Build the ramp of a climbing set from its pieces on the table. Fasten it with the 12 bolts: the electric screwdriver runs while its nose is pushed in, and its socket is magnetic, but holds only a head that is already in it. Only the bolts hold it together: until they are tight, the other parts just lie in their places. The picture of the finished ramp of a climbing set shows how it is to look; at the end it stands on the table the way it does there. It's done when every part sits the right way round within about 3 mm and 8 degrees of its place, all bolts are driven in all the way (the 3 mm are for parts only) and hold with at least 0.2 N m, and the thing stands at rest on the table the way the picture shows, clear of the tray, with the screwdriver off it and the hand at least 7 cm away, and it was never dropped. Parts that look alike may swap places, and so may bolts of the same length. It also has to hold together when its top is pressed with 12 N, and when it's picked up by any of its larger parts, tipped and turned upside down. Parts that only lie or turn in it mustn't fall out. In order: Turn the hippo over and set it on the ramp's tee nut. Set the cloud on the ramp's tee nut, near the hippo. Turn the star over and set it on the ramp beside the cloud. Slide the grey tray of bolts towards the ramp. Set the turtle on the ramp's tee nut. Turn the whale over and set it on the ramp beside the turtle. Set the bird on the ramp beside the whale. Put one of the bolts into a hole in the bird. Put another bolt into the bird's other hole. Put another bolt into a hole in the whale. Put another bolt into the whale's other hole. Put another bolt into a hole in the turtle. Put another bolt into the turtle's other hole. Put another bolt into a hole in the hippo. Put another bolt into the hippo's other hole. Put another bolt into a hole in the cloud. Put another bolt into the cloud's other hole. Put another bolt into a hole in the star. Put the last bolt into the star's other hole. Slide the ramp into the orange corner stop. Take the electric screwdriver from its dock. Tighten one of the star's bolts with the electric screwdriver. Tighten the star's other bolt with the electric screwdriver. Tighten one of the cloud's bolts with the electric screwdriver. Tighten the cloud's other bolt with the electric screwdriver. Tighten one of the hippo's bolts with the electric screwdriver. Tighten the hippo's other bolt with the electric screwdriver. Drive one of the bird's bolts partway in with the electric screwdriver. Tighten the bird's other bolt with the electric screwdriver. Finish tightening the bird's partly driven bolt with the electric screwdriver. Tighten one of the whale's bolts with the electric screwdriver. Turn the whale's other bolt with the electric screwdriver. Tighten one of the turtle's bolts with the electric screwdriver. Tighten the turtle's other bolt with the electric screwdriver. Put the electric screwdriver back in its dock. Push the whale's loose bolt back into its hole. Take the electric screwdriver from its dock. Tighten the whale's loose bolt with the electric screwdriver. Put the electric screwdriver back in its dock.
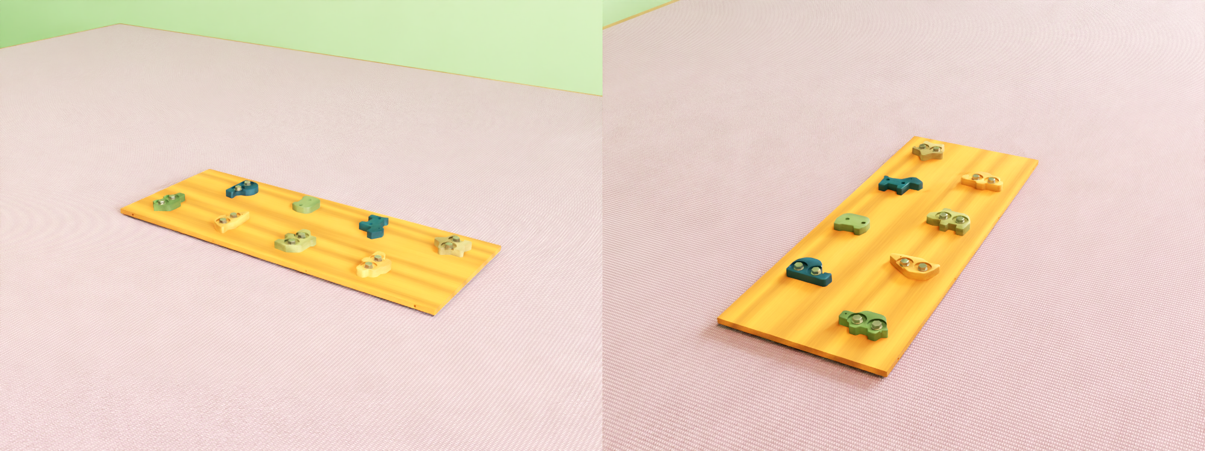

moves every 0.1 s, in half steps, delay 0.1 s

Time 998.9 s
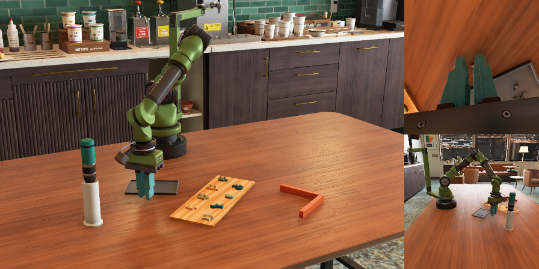C518 R461649575502600503407500538011e495549627

R500514500
R499510502
R499508502
R500506500
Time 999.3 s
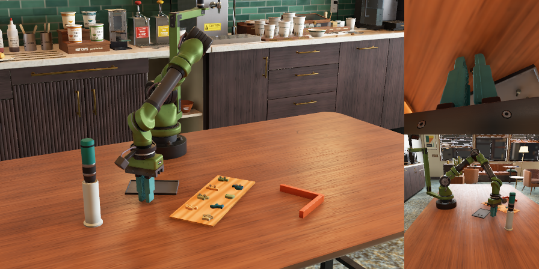C518 R461652575502600503408500538011e495550626

R501504498
hold
R501504498500500500488
hold
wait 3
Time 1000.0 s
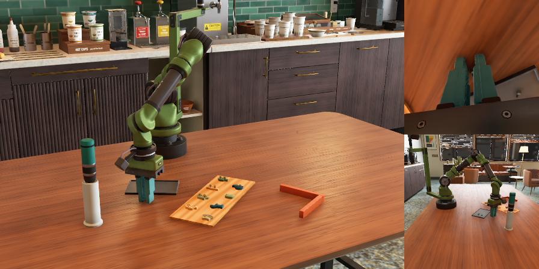C518 R461652575502600503408500538011e496550626

hold
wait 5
Re507506499
hold
hold
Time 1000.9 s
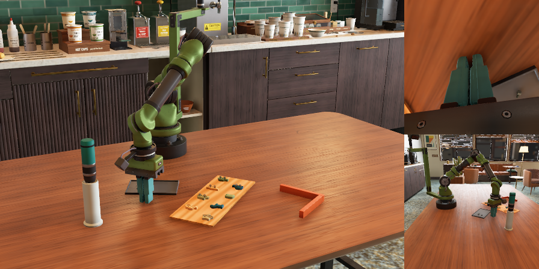C518 R461652575501600503408500538006e496551626

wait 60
R502500501
R502496501
R501490498496500503500
R502482496492500507500
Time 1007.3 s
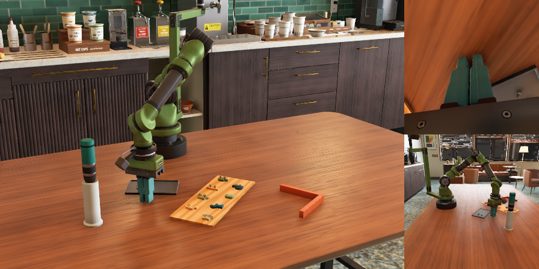C518 R461652575501600503408500538006e497550627

R506478492484498514500
R510478485472498524500
R518482478460496531500
R524486474451494536500
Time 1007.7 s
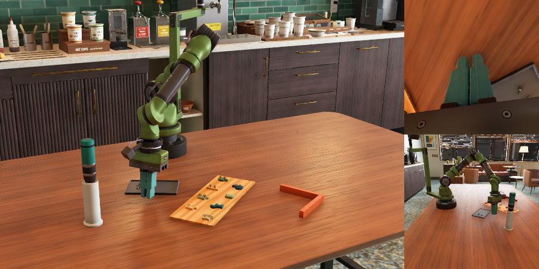C518 R463648572488598486408494538006e506548637

R529490472445492533500
R533490470446494527500
R537490471447498521500
R540492473448502514500e487480512
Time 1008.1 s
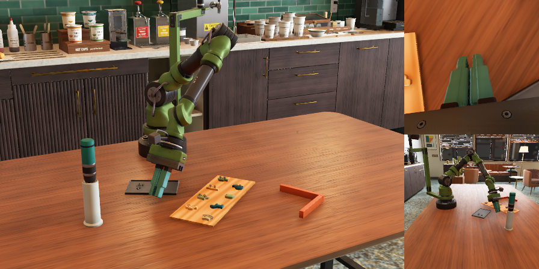C518 R470645566468580449408487537006e516549649

R546488476447508512500
R555482476444510510500e540536518
R556484481448512510500
R555490485457512510500
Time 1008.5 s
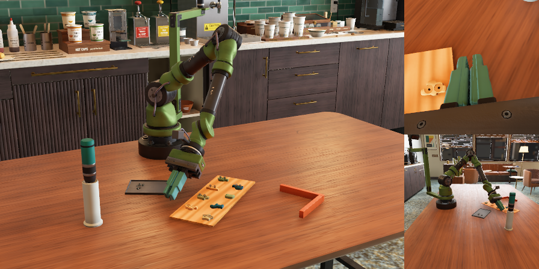C518 R480643561458551425412495546006e523555653

R546496489466510510500
R532502494479506507500
R521506497490502506500
R510508498
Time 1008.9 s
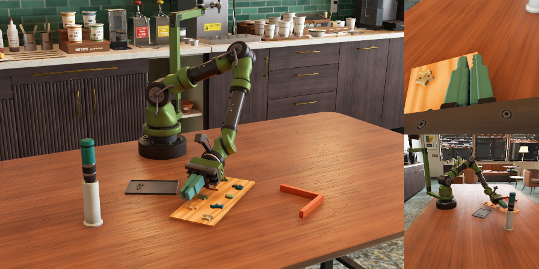C518 R489642559451532419415500552006e530565656

hold
hold
hold
hold
hold
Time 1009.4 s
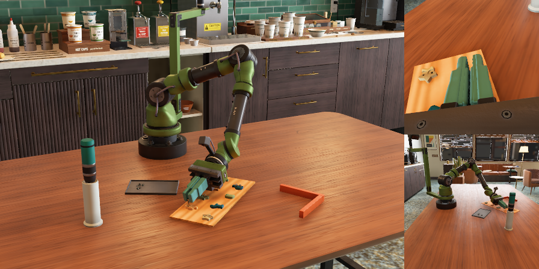C518 R490643559450530419415500552006e531567656

hold
R500502500
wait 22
R499502502
R497504501
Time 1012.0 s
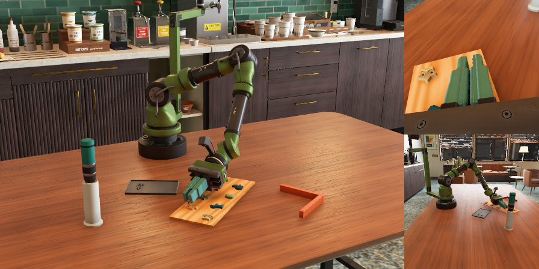C518 R490643559450530419415500552006e531567656

R499506502
R500506500
R500504500
R500504500
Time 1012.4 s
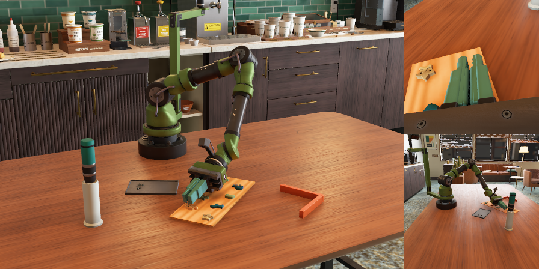C518 R490645559450530419415500552006e531568656

R500506500
hold
R500502500
R500502500
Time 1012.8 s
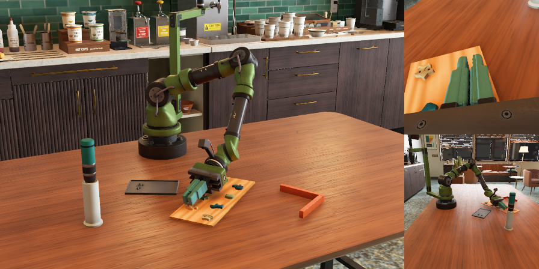C518 R490645559450530419415500552006e532569655

hold
hold
hold
hold
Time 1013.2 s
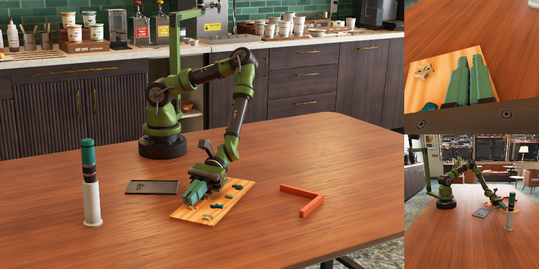C518 R490646559450530419415500552006e532569655

hold
hold
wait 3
R500500500498500499516
hold
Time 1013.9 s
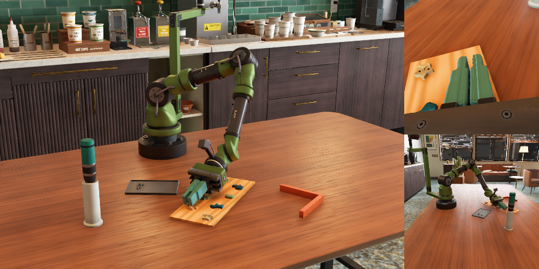C518 R490646559450530419415500552006e532569655

R500500500500500500500
hold
hold
hold
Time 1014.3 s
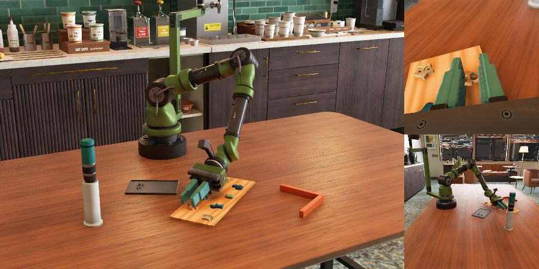C518 R490646559450530419415500552022e532569655

hold
hold
hold
hold
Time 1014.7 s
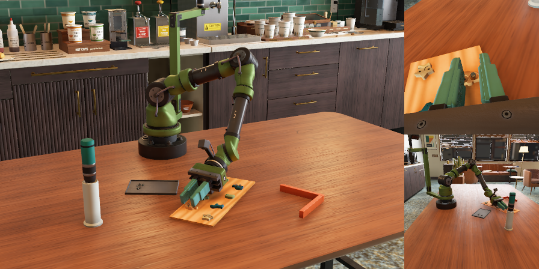C518 R490646559450530419415500552022e532569655

hold
Re504506506
hold
hold
hold
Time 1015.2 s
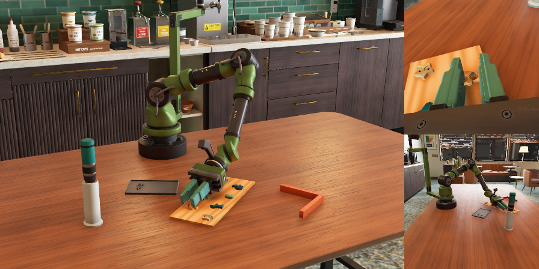C518 R490646559450530419415500552022e532570656

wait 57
R500494500
R500484500
R500470500
R499456502
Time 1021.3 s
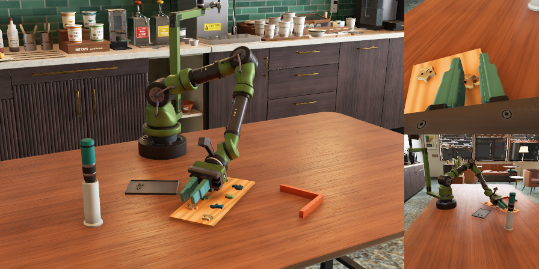C518 R490642559450530419415500552022e531567657

R499438502
R499424502
R501420503
R500418500
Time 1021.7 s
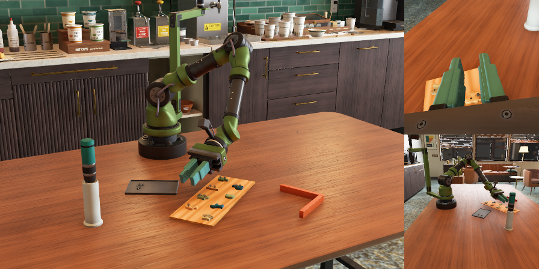C518 R490626559450530419415500552022e525554662

R500414500
R496414503503500499503
R493414505506500496500
R487414507509500496500
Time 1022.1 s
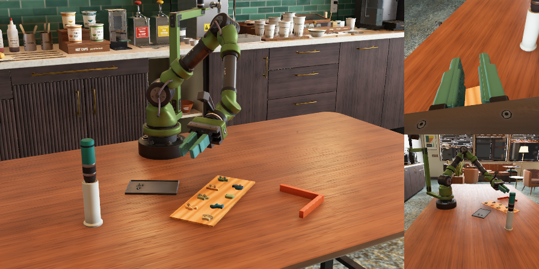C518 R489607560451533420415500552022e512539667

R486412511513498493500
R479410514517498488503
R470412521522498487496
R462418526528496485500
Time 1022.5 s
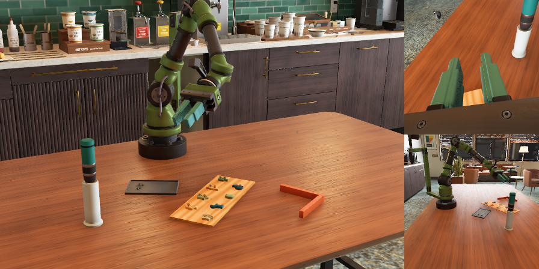C518 R484588564455547424414501551025e485524672

R455434531537496480500
R450452538544498475505
R446478545546498474500
R443504548547498472500
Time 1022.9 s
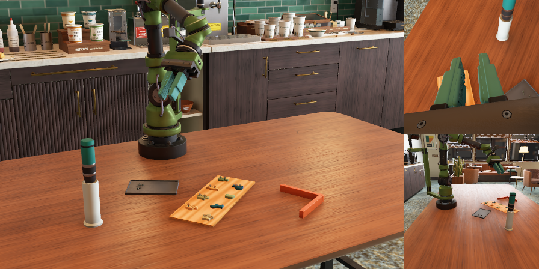C518 R474578572469575442413501549020e452522671

R445534544545500473500
R451560540541502476500
R457578537537502480500
R462588530533502483500e461516476
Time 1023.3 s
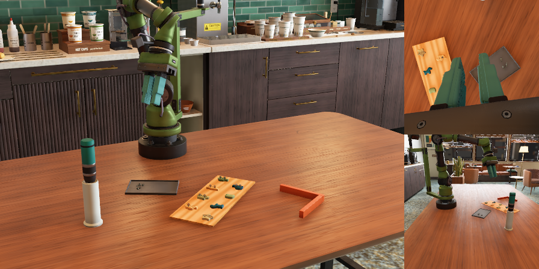C518 R463589581485594469413503550020e439525669

R469594527527500487500
R472596524523500489500
R474596521521502490500
R478598518518502491500
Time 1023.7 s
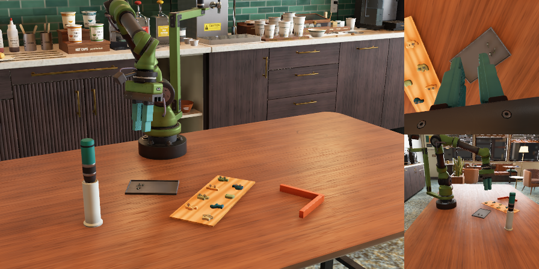C518 R457608586493599486414502550020e433528664

R480600517515500492500
R483598516514500494500
R485590513512502495500
R487580509509502496500
